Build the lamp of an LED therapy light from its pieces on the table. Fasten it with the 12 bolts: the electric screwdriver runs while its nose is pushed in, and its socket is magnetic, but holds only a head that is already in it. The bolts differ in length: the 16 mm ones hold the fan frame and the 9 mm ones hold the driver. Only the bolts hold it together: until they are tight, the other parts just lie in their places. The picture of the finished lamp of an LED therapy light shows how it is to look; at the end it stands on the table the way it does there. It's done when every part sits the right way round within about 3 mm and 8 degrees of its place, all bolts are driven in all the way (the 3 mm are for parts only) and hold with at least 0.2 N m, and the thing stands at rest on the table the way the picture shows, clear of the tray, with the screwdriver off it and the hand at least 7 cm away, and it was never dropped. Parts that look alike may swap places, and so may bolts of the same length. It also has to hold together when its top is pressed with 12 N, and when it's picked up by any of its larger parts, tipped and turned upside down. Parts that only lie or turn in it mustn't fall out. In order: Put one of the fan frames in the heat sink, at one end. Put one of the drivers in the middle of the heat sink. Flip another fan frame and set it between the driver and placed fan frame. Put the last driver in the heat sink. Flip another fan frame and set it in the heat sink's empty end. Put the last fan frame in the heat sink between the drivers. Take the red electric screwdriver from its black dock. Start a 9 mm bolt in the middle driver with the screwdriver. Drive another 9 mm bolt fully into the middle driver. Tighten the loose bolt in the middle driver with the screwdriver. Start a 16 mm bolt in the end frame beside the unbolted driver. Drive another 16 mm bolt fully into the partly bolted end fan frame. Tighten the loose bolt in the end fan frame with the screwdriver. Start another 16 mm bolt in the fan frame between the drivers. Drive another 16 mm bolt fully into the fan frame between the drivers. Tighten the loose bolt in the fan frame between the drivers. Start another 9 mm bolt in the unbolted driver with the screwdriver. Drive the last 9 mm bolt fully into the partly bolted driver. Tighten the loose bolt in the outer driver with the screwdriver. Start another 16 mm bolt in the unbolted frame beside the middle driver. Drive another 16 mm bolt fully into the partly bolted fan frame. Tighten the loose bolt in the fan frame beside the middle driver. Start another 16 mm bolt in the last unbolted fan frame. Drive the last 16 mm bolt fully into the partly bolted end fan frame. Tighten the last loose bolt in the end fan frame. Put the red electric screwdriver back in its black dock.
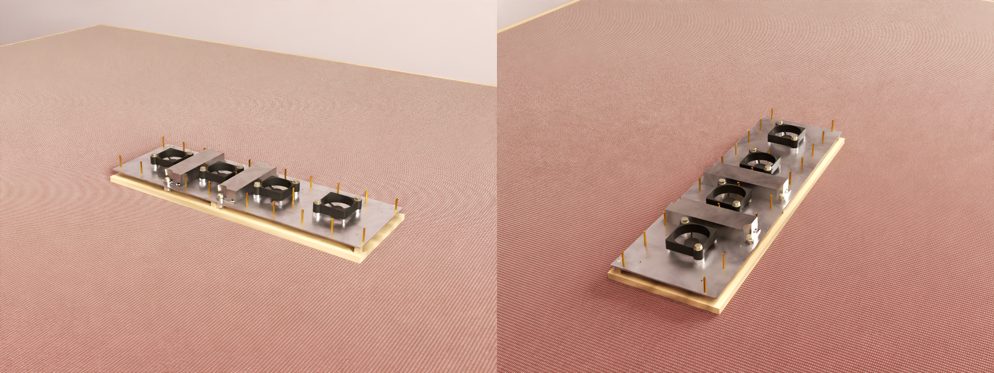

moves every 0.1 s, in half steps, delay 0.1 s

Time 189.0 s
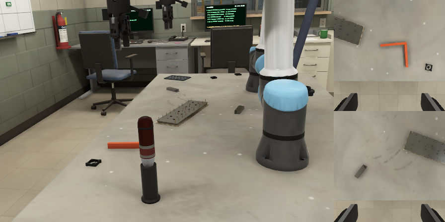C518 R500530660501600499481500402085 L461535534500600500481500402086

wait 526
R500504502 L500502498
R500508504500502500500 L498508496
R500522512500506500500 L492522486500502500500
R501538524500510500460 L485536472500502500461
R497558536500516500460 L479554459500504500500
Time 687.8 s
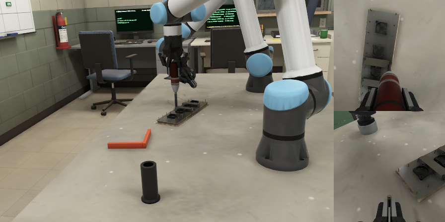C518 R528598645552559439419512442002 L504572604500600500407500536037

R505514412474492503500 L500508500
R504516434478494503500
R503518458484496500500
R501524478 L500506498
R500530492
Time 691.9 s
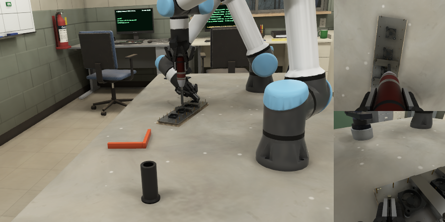C518 R529609629555550433422500437002 L514566596500600501407500536037

L533498473
L520500483
L508504494
L502512500
L500516500
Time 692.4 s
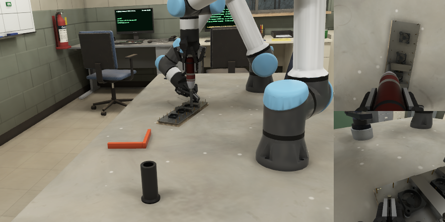C518 R529609629555550433422500437002 L520566591500600500407500536037

L500516500
L500512500
L500508500
L500508500
L500510500
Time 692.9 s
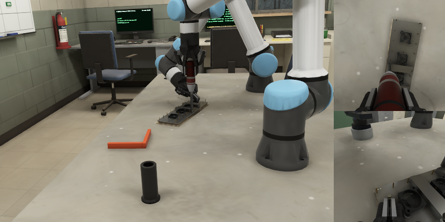C518 R529609629555550433422500437002 L520570591500600500407500536037

L500514500
L502518498
L504520496
hold
L502522496
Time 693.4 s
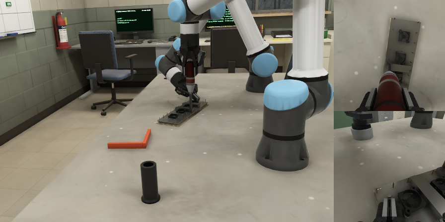C518 R529609629555550433422500437002 L520570591499600502407499536037

L500522498
hold
L506522494
hold
hold
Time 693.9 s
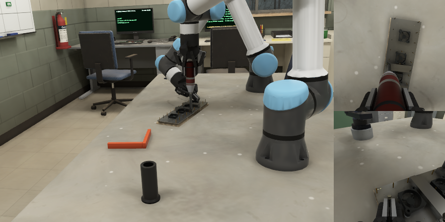C518 R529609629555550433422500437002 L520570591499600502407499536037

L504522496
hold
L502524496
hold
hold
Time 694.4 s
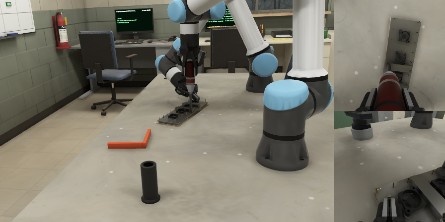C518 R529609629555550433422500437002 L520570591499600502407499536037

L504524496
hold
hold
hold
L504524494
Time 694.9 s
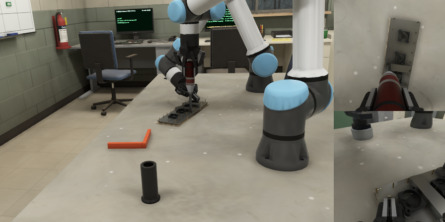C518 R529609629555550433422500437002 L520570591499600502407499536037

hold
hold
hold
L504526496
L504526496
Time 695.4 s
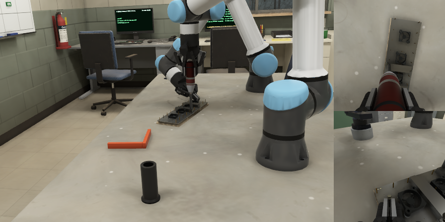C518 R529609629555550433422500437002 L520570591499600501407499536037

hold
hold
hold
hold
hold
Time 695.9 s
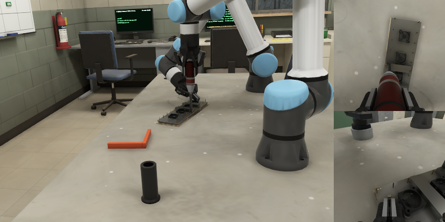C518 R529609629555550433422500437002 L520570591499600502407498536037

hold
hold
hold
hold
L502524496
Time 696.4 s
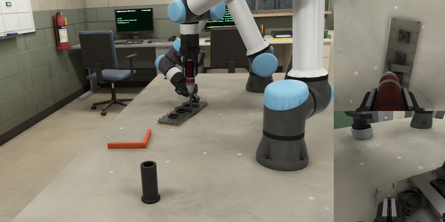C518 R529609629555550433422500437002 L520571591499600501407499536036

L502522496
L502518496
L502512496
L502504498
L502500500
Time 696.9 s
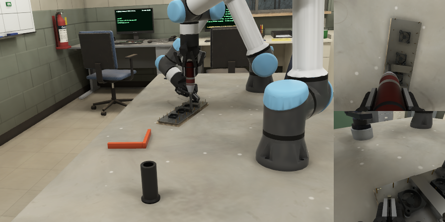C518 R529609629555550433422500437002 L520570591500600501407499536036

L502498500
L502500498
hold
hold
hold
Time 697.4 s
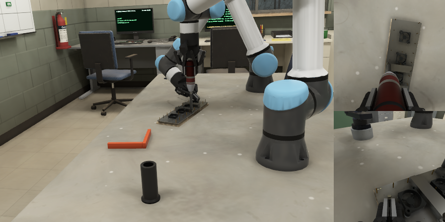C518 R529609629555550433422500437002 L520570591500600501407500536036

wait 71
L502504500
L504508500
L506514502
L506514502
L504514500
L502520498
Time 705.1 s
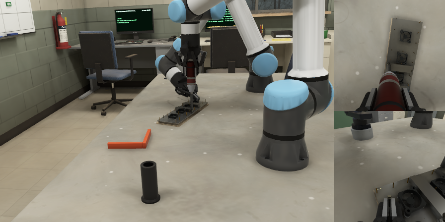C518 R529609629555550433422500437002 L521570591499600501407499536036

L502526496
L504528494
L504530498
L504532496
hold
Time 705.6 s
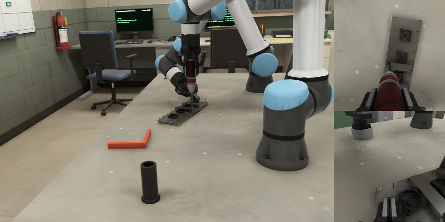C518 R529609629555550433422500437002 L521570591500600500407500536036

L502530498
L508530496
hold
hold
hold
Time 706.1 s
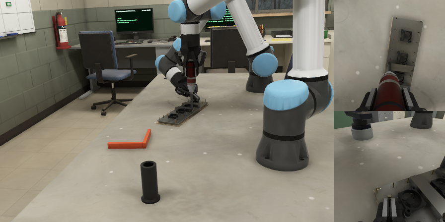C518 R529609629555550433422500437002 L521571591500600502407499536036

L504528496
L502528500
L502528494
hold
L504528494
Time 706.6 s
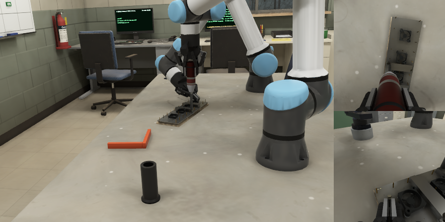C518 R529609629555550433422500437002 L521571591500600502407499536036

L504528498
hold
hold
hold
hold
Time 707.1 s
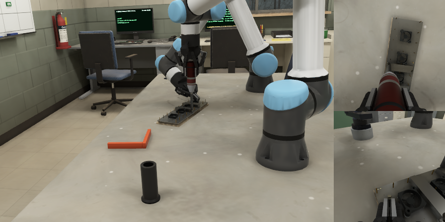C518 R529609629555550433422500437002 L521571591499600501407499536036

hold
hold
hold
hold
hold
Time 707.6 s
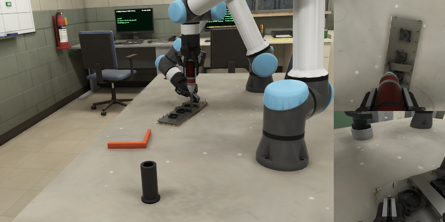C518 R529609629555550433422500437002 L521571591500600501407499536036

hold
L502528498500500500500
hold
hold
hold
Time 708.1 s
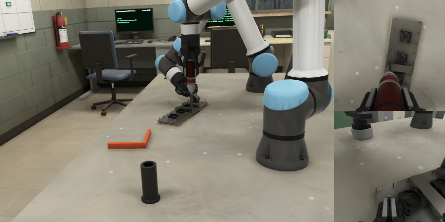C518 R529609629555550433422500437002 L521571592499600502407498536036

L504528494
hold
hold
hold
L502526500
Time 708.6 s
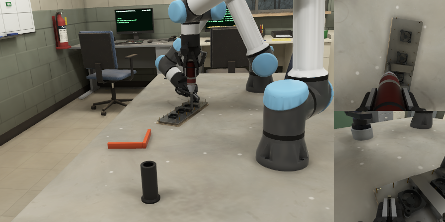C518 R529609629555550433422500437002 L521571591499600502407498536036

L502524496
L500516498
L502510498
L502506498
L502502498
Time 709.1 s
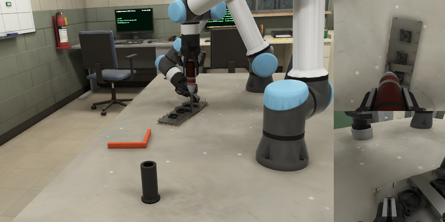C518 R529609629555550433422500437002 L521571591500600501407499536036

hold
L500502500
hold
hold
hold
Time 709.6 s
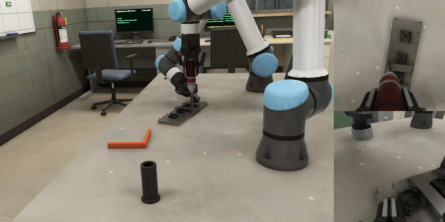C518 R529609629555550433422500437002 L521570591500600501407499536036

hold
hold
hold
hold
hold
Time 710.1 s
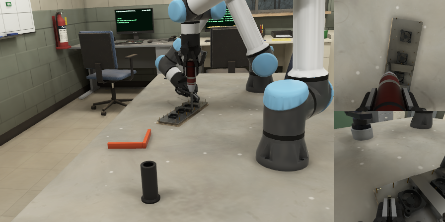C518 R529609629555550433422500437002 L521570591500600501407499536036

hold
hold
hold
hold
hold
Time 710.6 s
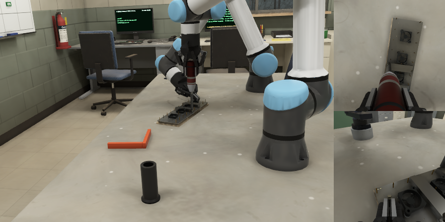C518 R529609629555550433422500437002 L521570591500600501407499536036

hold
hold
hold
hold
hold
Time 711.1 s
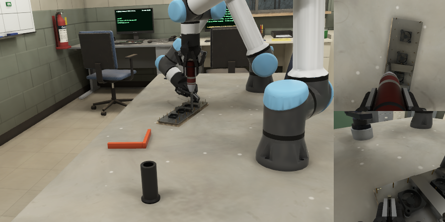C518 R529609629555550433422500437002 L521570591500600501407499536036

hold
hold
hold
hold
hold
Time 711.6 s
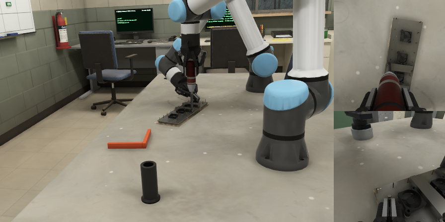C518 R529609629555550433422500437002 L521570591500600501407499536036

hold
hold
hold
hold
hold
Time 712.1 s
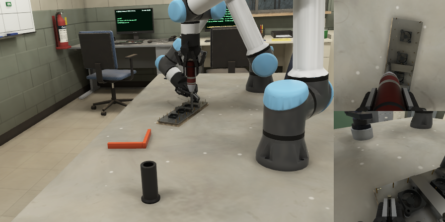C518 R529609629555550433422500437002 L521570591500600501407499536036

hold
hold
hold
hold
hold
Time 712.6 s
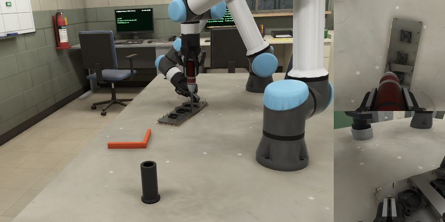C518 R529609629555550433422500437002 L521570591500600501407499536036

hold
hold
hold
hold
hold
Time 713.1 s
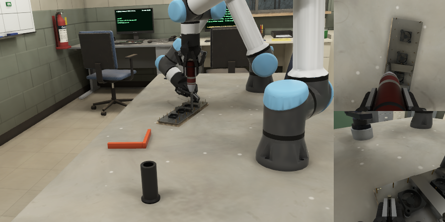C518 R529609629555550433422500437002 L521570591500600501407499536036

hold
hold
hold
hold
hold
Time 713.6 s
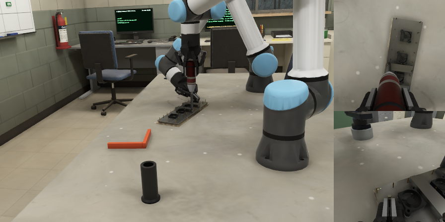C518 R529609629555550433422500437002 L521570591500600501407499536036

hold
hold
hold
hold
hold
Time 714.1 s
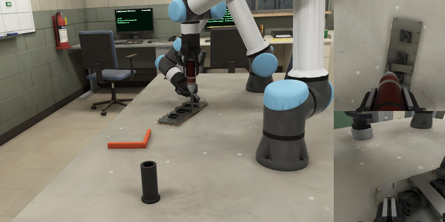C518 R529609629555550433422500437002 L521570591500600501407499536036

hold
hold
hold
hold
hold
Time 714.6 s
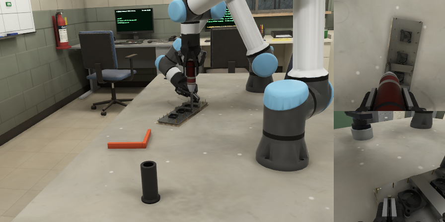C518 R529609629555550433422500437002 L521570591500600501407499536036

hold
hold
hold
hold
hold
